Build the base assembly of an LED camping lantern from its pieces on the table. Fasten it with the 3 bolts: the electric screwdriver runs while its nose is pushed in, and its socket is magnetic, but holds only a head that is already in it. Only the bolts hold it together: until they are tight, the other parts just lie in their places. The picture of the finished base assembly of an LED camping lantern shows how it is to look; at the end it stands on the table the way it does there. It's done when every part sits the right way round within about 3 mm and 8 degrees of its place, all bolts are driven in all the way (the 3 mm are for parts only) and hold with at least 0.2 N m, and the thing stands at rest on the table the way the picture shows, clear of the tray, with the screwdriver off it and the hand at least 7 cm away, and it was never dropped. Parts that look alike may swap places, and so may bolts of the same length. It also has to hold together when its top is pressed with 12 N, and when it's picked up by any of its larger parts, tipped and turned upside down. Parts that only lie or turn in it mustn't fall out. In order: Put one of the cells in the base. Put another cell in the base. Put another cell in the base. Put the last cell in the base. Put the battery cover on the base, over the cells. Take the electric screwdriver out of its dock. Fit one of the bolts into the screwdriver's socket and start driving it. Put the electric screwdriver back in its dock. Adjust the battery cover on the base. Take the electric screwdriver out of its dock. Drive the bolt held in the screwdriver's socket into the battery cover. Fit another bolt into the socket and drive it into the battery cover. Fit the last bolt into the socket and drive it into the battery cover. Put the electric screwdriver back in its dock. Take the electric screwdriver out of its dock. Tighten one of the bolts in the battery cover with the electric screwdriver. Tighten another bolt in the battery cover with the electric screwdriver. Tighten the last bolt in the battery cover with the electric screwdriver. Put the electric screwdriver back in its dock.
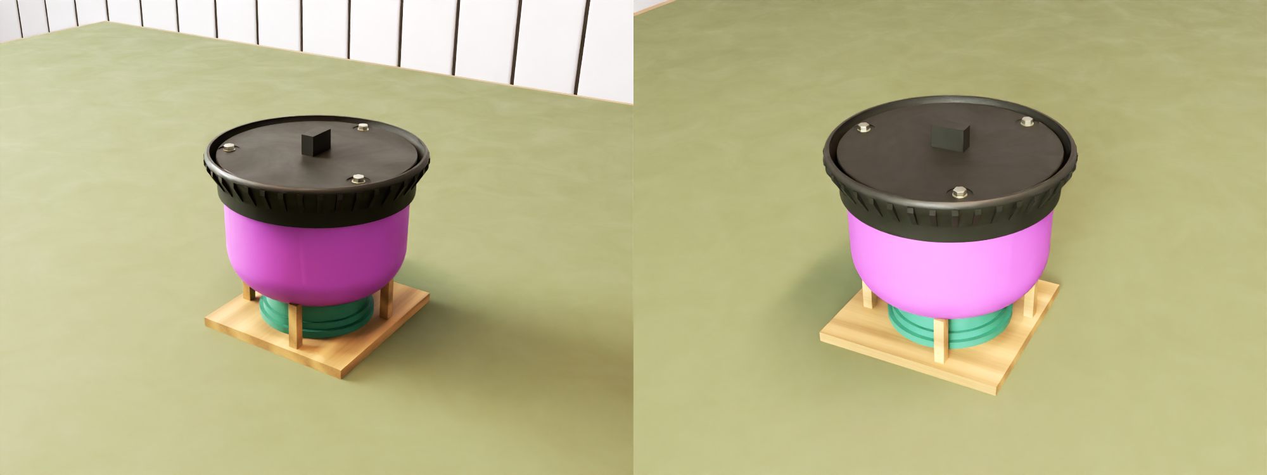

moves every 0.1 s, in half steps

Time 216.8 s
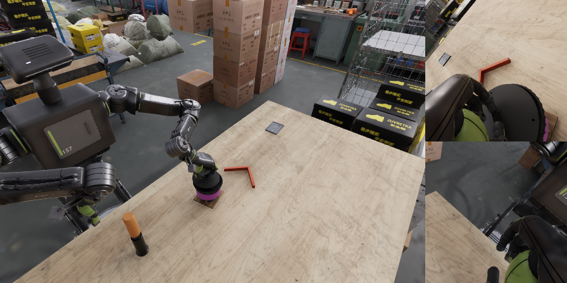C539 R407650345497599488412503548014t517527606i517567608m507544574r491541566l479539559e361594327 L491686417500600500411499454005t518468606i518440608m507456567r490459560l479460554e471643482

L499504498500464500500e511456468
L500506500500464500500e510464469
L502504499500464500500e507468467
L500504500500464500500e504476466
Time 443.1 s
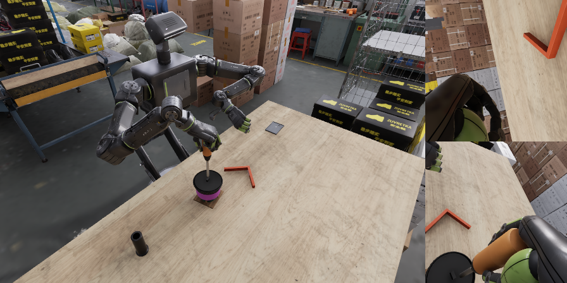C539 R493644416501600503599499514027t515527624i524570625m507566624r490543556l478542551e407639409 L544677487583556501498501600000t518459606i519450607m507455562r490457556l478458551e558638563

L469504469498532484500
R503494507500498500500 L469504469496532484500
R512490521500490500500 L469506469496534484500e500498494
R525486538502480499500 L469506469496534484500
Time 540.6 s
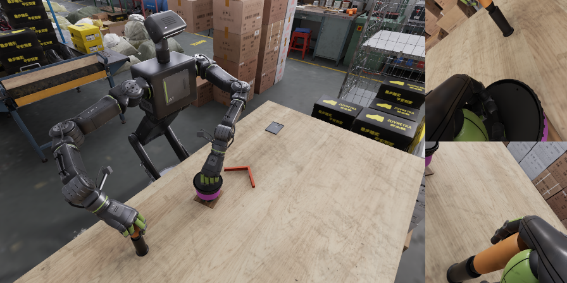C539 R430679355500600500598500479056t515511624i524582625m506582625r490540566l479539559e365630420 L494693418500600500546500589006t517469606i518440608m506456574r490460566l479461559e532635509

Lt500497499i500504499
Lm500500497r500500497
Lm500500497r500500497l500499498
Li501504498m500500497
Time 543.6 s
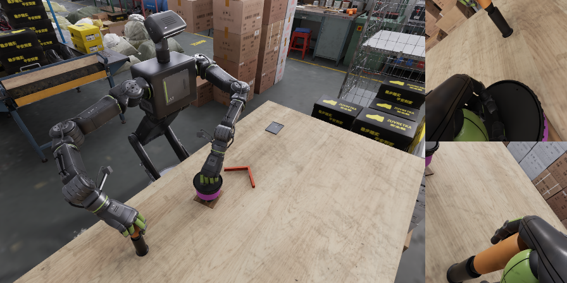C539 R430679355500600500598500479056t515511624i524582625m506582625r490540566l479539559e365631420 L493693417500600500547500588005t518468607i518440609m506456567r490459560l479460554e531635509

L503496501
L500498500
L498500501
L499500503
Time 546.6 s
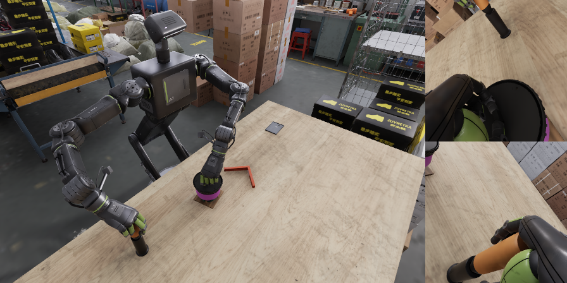C539 R430679355500600500598500479056t515511624i524582625m506582625r490540566l479539559e365631420 L494694417500600500550500587004t518467606i519441608m506456567r490459560l479459554e530636508

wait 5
Lt500499499i500502499
Lt500501500i500499500
Lt500503501i500497500
Lt500505501i500495500
Lt500507501i499491500m500500502r500500502l500501502
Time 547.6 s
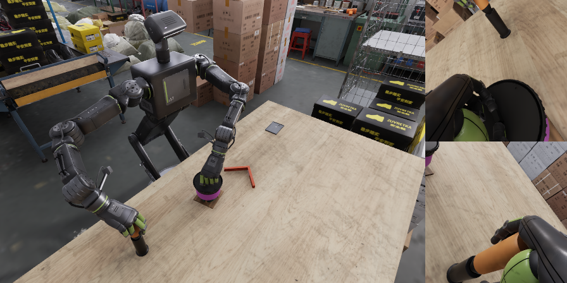C539 R430679355500600500598500479056t515511624i524582625m506582625r490540566l479539559e365631420 L494694417500600500550500587009t518471607i519437608m506456567r490459560l479460554e530636508

Lt499505500m500500505r500501504l500501504
L501496504t499502499m500500505r500501504l500501504
Li499499499m500500504r500501503
L500486504r500500502l500500502
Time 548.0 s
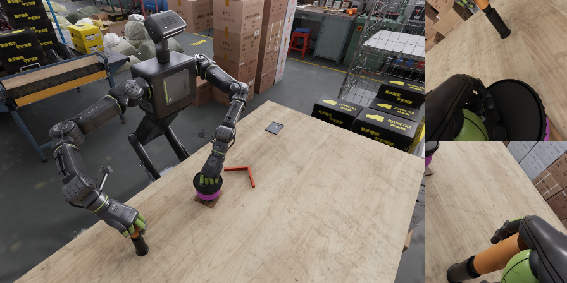C539 R430679355500600500598500479056t515511624i524582625m506582625r490540566l479539559e365630420 L494693417500600500550500587016t517475606i517432608m506456573r490460565l479461558e530636508

L498474505m500500502
L505462507
L517454511
L524454512
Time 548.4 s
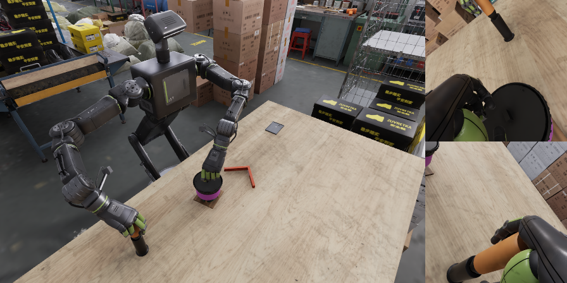C539 R430679355500600500598500479056t515511624i524582625m506582625r490540566l479539559e365630420 L496685418500600500550500587015t517474606i517432607m506456574r490460565l479461559e532632510

L525460514
L519472510
L507488506
hold
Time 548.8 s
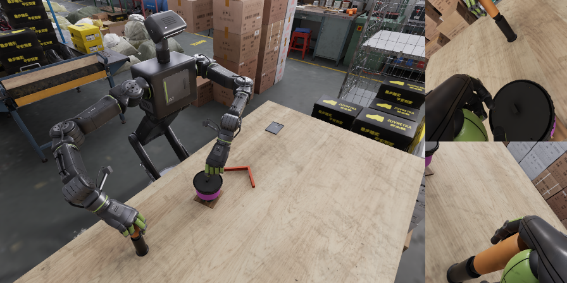C539 R430678355500600500598500479056t515511624i524582625m506582625r490540566l479539559e365630420 L499681419500600500550500587015t517474606i517432607m506456574r490460565l479461559e535630512

L499496503
hold
hold
hold
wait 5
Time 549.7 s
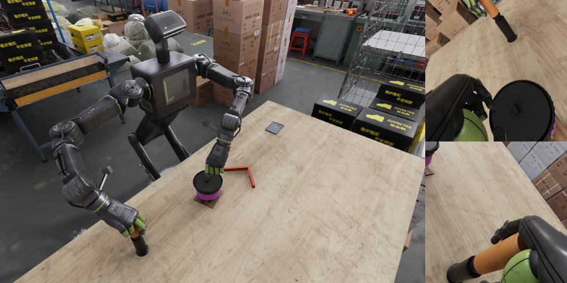C539 R430679355500600500598500479056t515511624i524582625m506582625r490540566l479539559e365631420 L499681419500600500550500587015t517474606i517432607m506456574r490460565l479461559e535630512

hold
hold
hold
hold
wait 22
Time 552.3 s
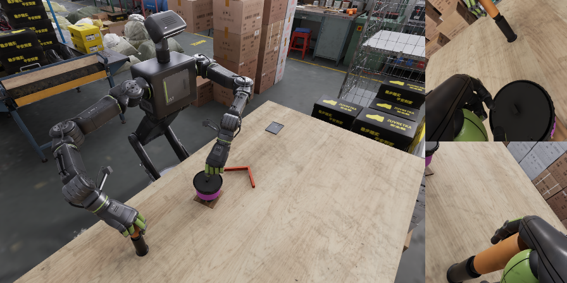C539 R430679355500600500598500479056t515511624i524582625m506582625r490540566l479539559e365631420 L499681419500600500550500587015t517474606i517432607m506456574r490460565l479461559e535630512

hold
hold
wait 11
R501498504501500502500
R503498503
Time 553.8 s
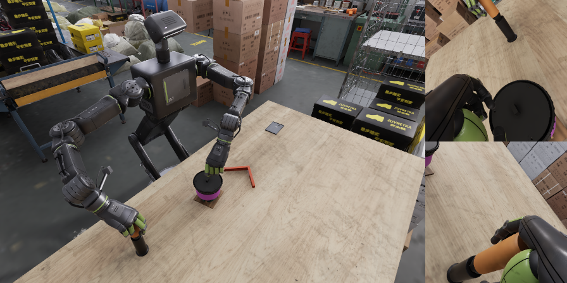C539 R430679355500600500598500479056t515511624i524582625m506582625r490540566l479539559e365631420 L499681419500600500550500587015t517474606i517432607m506456574r490460565l479461559e535630512

R505498502503500503500
R505498502503500503500
R505498502503500503500
hold
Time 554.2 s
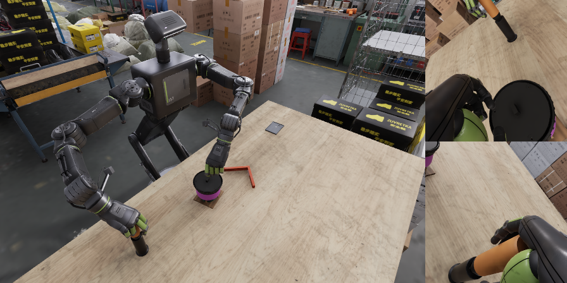C539 R431679355498600503598503479056t515511624i524582625m506582625r490540566l479539559e368632419 L499681419500600500550500587015t517474606i517432607m506456574r490460565l479461559e535630512

R500498504500500500500
hold
R500496504
hold
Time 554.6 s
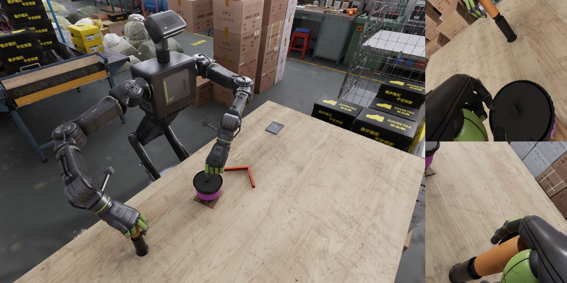C539 R431679355498600503598503479056t515511624i524582625m506582625r490540566l479539559e368632419 L499681419500600500550500587015t517474606i517432607m506456574r490460565l479461559e535630512

hold
hold
hold
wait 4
R501498502
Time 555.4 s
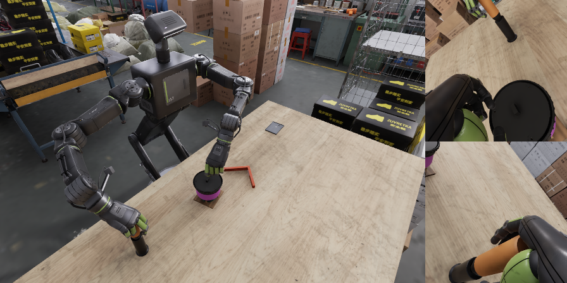C539 R431679355498600503598503479056t515511624i524582625m506582625r490540566l479539559e368632419 L499681419500600500550500587015t517474606i517432607m506456574r490460565l479461559e535630512

R501500502
R501500504
R501500504
R500500504
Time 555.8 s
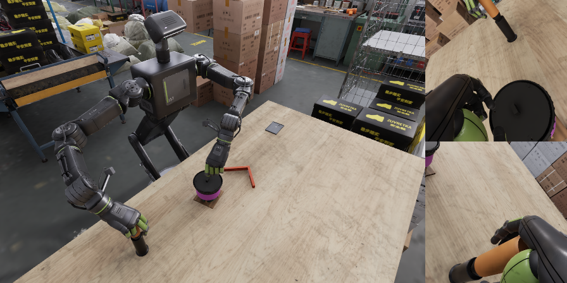C539 R432679355498600503598503479056t515511624i524582625m506582625r490540566l479539559e368632419 L499681419500600500550500587015t517474606i517432607m506456574r490460565l479461559e535630512

R499500503
R499500503
hold
R501500504
hold
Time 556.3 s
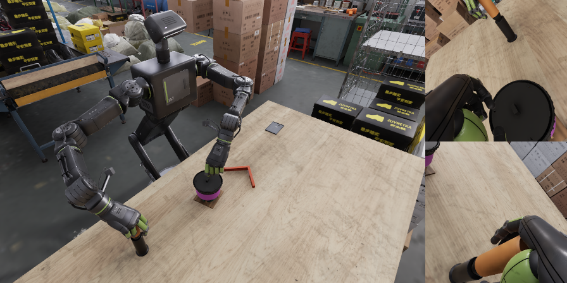C539 R432680355498600503598503479056t515511624i524582625m506582625r490540566l479539559e368632419 L499681419500600500550500587015t517474606i517432607m506456574r490460565l479461559e535630512

R499500503
R499500503t500506500i500495500m500495500
hold
Ri500495500m500495500
Rt500504500i500495500m500495500
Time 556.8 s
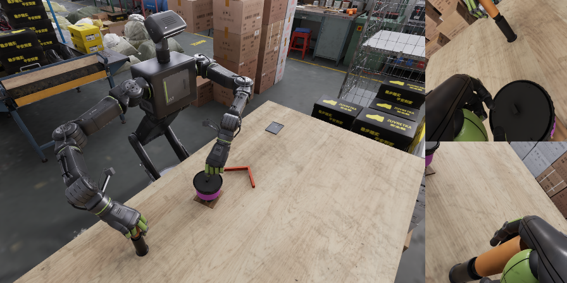C539 R432680355498600503598503479047t515516624i524578625m506578625r490540566l479539559e368632419 L499681419500600500550500587015t517474606i517432607m506456574r490460565l479461559e535630512

Rt500504500i500495500m500495500
Ri500495500m500495500
Rt500504500i500495500m500495500
Ri500495500m500495500
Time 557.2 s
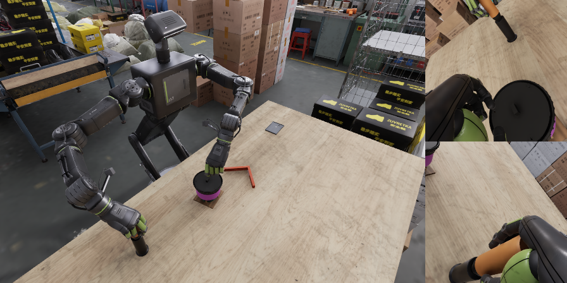C539 R432680355498600503598503479036t515520624i524571625m506572625r490540566l479539559e368632419 L499681419500600500550500587015t517474606i517432607m506456574r490460565l479461559e535630512

Rt500504500i500495500m500495500
Rt500499500i500495500m500495500
Rt500501500i500499500m500499500
Rt501509499i499497499m500497499r500500499l500500499
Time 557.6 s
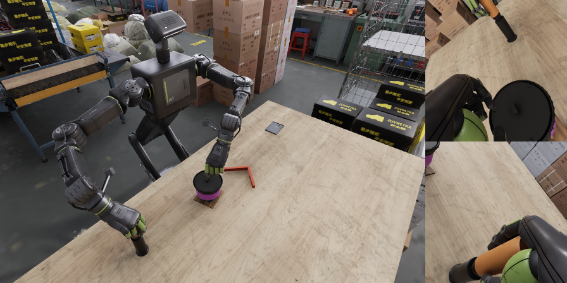C539 R432680355498600503598503479032t515521624i524568626m506568626r490540566l479539559e368632419 L499681419500600500550500587015t517474606i517432607m506456574r490460565l479461559e535630512

Rt502518496i499493498m500494497r500500497l501500497
Rt502522494i499490497m500491496
Rr500500497
Rt502521494i498489497m499489496r500500497l500500498
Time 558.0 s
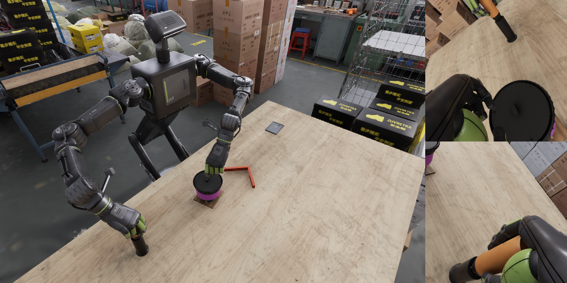C539 R431680355498600503598503479029t515524624i524567625m507567625r490540563l479539557e368632419 L499681419500600500550500587015t517474606i517432607m506456574r490460565l479461559e535630512

Rl500500498
Rr500500497l500500498
Rm500490497r500500497l500501498
R499500503l500501498
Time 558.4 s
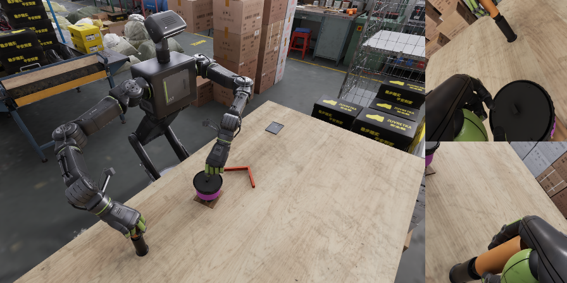C539 R432680355498600503598503479028t515524624i523567625m506567625r490540559l479539554e368632419 L499681419500600500550500587015t517474606i517432607m506456574r490460565l479461559e535630512

Rr500501498l500501498
Rt501521494r500501498l500501498
hold
Rr499501499l500501499
hold
